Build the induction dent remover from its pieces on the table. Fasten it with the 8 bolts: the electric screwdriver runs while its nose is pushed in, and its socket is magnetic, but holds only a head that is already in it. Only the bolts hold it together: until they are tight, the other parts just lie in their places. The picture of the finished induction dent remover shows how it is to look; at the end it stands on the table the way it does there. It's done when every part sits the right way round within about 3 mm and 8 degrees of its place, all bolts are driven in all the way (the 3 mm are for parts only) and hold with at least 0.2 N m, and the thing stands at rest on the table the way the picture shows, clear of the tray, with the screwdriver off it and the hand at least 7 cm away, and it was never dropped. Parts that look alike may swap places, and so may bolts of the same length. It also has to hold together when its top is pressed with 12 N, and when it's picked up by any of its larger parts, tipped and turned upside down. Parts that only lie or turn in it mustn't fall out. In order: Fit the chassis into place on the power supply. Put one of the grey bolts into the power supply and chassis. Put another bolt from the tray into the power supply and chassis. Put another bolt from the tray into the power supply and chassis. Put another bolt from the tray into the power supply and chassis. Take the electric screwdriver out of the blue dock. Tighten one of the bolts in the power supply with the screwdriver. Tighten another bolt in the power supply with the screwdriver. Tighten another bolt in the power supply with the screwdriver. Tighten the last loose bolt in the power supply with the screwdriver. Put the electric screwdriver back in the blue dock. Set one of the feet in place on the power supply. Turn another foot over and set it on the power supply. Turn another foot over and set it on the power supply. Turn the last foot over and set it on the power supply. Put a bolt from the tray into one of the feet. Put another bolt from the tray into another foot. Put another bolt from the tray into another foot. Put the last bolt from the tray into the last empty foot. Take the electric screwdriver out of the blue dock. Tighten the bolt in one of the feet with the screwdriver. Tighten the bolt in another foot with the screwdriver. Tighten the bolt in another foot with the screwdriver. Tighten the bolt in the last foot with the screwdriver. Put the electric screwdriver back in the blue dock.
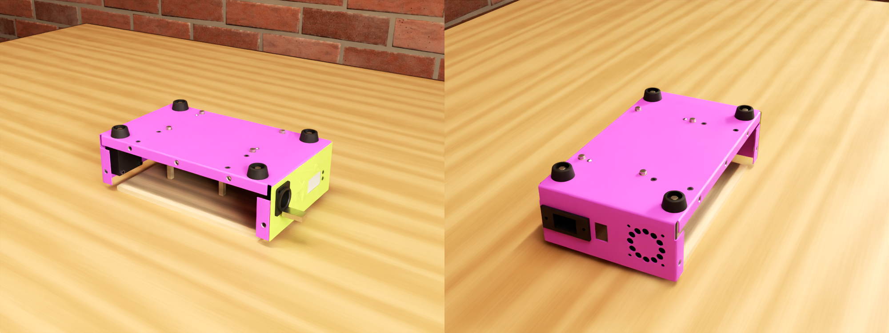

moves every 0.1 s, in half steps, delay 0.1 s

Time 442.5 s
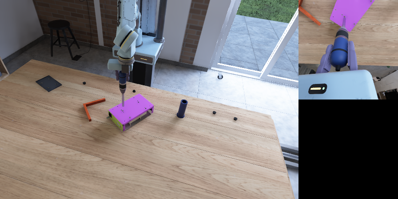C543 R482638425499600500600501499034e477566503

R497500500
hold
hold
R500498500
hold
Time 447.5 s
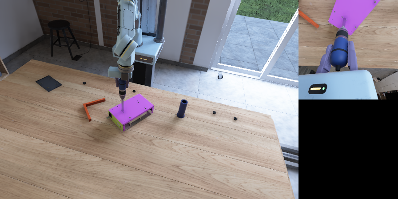C543 R482648425499600500600501499034e477568501

hold
hold
R500510500
hold
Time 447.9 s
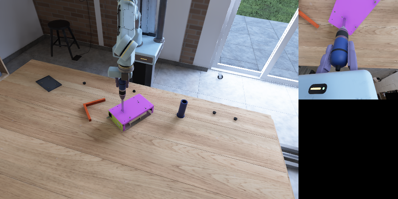C543 R482648425499600500600501499034e477568501

hold
hold
hold
hold
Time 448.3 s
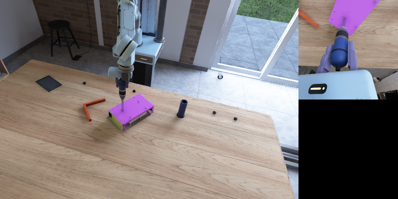C543 R482648425499600500600501499034e477568501

R500510500
hold
hold
hold
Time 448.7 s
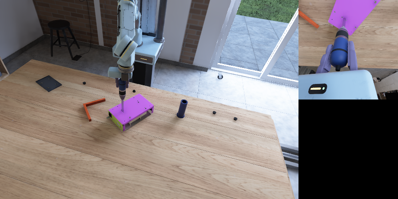C543 R482648425499600500600501499034e477568501

hold
hold
hold
hold
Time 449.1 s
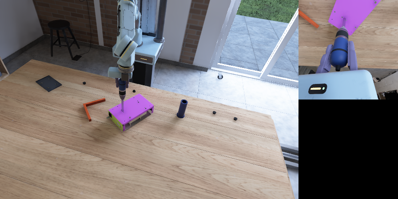C543 R482648425499600500600501499034e477568501

hold
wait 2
R500504500
R500496500
R500486500
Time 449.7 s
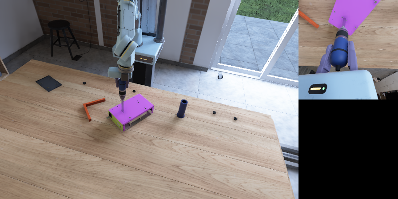C543 R482648425499600500600501499034e477568501

R500474500
R506460494500496500500
R513458487500490500500
R524466476500484500500
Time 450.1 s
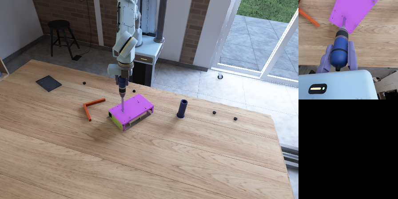C543 R482643425499600500600501500034e477567502

R533474465500478500500
R535484461500476500500
R530496463500478500500
R524502473497482500500
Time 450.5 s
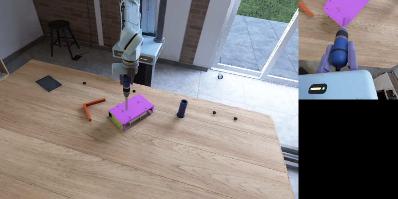C543 R488637418499600501599501515034e481573498

R517506483497488500500
R507506490500494500500
hold
hold
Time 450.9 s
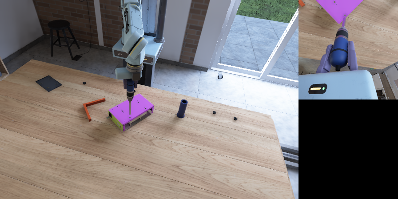C543 R492639413499600500597501525034e483579494

hold
hold
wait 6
R501500501
R501504504
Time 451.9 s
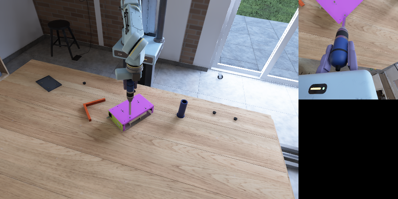C543 R492639414499600500597501524034e483579494

R500506506
R499506504
R500506503
R500508503
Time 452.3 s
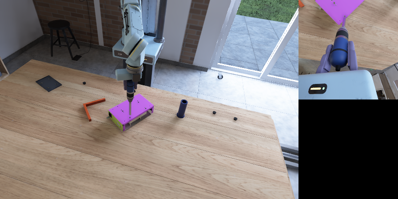C543 R492641414499600500597501525034e483578495

R500508503
R500508503
R501510501
R500510500
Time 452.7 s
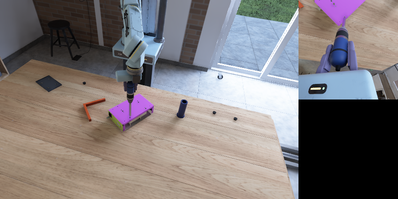C543 R492643415499600500597501524034e482578495

R500508500
R499506501
R500506503
R500506500
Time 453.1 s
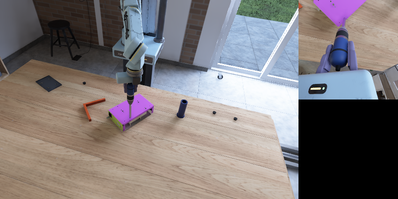C543 R492645415499600500597501525034e482579494

R500506500
R500506500
R500508500500498500500
R500510500
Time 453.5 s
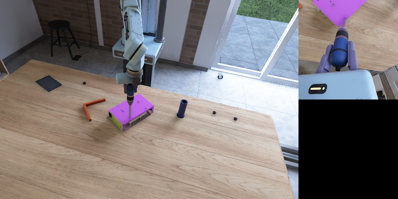C543 R492646415499600500597501525034e482579494

R500510500500500500500
R500510500
R500512500
hold
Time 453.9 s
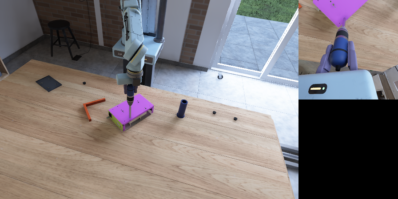C543 R492647415499600500597501525034e482579494

R499510499
hold
hold
hold
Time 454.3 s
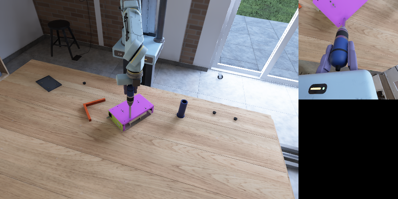C543 R492647415499600500597501525034e482579494

hold
R500510500
hold
hold
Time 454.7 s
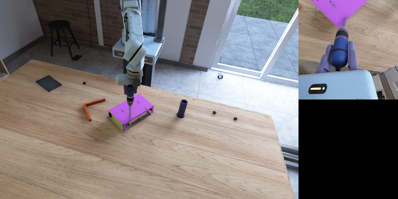C543 R492647415499600500597501525034e482579494

hold
hold
R500510500
hold
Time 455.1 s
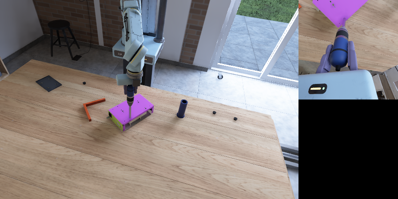C543 R492647415499600500597501525034e482579494

hold
hold
hold
hold
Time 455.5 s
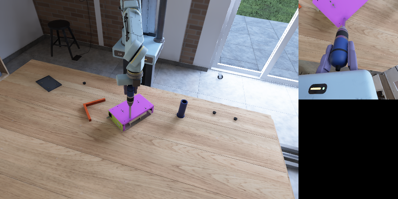C543 R492648415499600499597502525034e482579494

hold
R500510500
hold
hold
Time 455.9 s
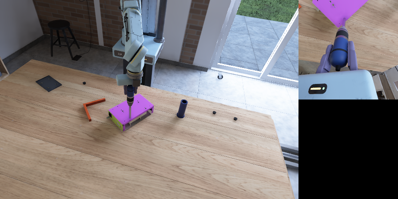C543 R492648415499600499597502525034e482579494

hold
hold
hold
R500510500
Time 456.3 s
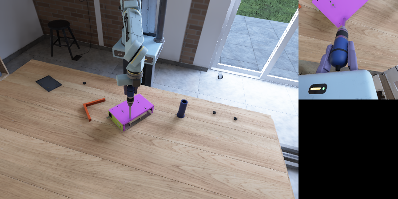C543 R492648415499600499597502525034e482579494

hold
R499510499
hold
hold
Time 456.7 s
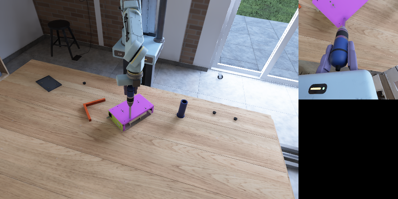C543 R492648415499600499597501525034e482579494

R500510500
hold
hold
hold
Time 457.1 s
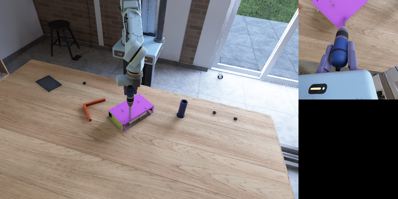C543 R492648415499600499597502525034e482579494

hold
hold
hold
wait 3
R500502500
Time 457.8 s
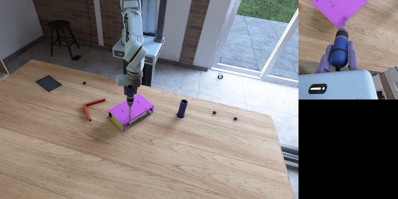C543 R492648415499600499597502525034e482579494

R500492500
R500482500
R503468500
R511454503
